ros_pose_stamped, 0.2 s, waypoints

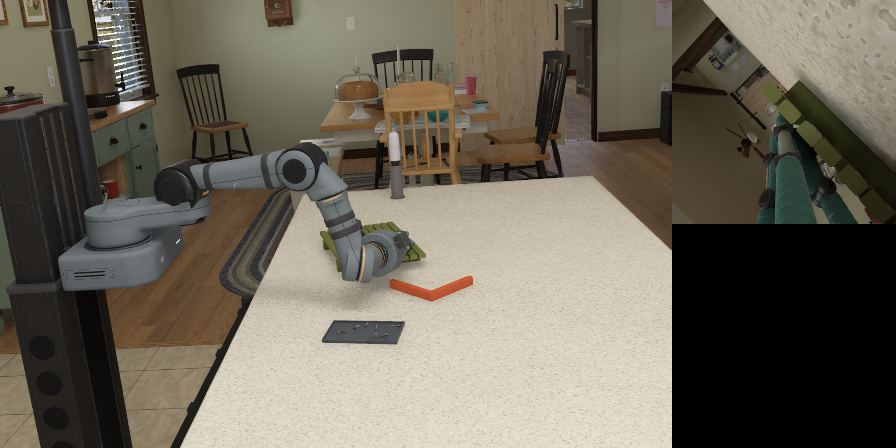R 691 216 55, 33 93 -14, -5 -13 -99, 13. Base. Camera 714 -1645 631, -10 96 -27, 99 8 -8
pose: {position: {x: 0.6906, y: 0.2160, z: 0.0551}, orientation: {x: -0.743, y: 0.129, z: -0.112, w: 0.647}}
gripper: {position: 0.0135}
base: {forward: 0.0000, left: 0.0000, turn_left: 0.000}

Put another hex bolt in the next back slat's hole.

pose: {position: {x: 0.6907, y: 0.2159, z: 0.0750}, orientation: {x: -0.743, y: 0.129, z: -0.112, w: 0.647}}
gripper: {position: 0.0175}
base: {forward: 0.0000, left: -0.0005, turn_left: 0.000}
